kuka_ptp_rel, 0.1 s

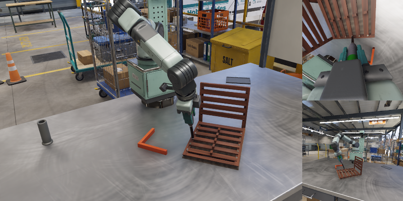R joints 47 63 50 88 -31 66 -31, 473 -124 161, -23 31 -92, 57 -72 -39, 29. Camera 1164 -625 656, -80 40 -44, 47 88 -6

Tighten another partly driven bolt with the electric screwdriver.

PTP_REL {A1 -0.67, A2 -3.34, A3 -1.03, A4 4.35, A5 -2.29, A6 -4.54, A7 3.25}
GRIP(0.0)
